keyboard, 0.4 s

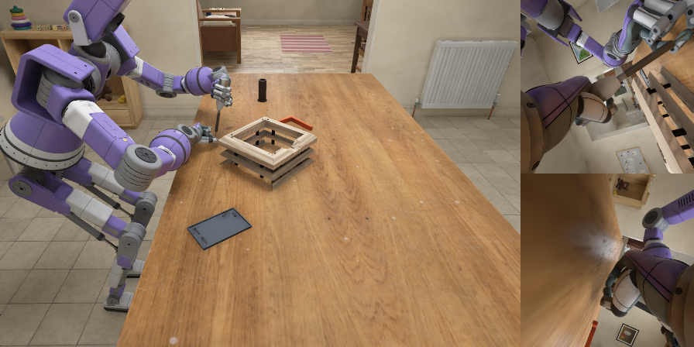R -167 625 1179, 79 39 48, -53 4 85, 0, tips 18 36 106, 19 54 108, 7 45 63, -10 43 56. L -93 459 1155, 71 11 -70, 67 18 72, 0, tips 35 -63 103, 20 -37 69, 6 -36 68, -9 -32 64. Base. Camera 638, 0 56 83, 100 -1 0

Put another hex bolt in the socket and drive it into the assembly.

R> a5 r3 s3 z3 thumb 0 -1 0 index 0 5 0 middle 0 -1 10 ring 0 -3 9 L> d11 r36 s5 i1 q2 l1 middle 0 0 1 ring 1 -1 0
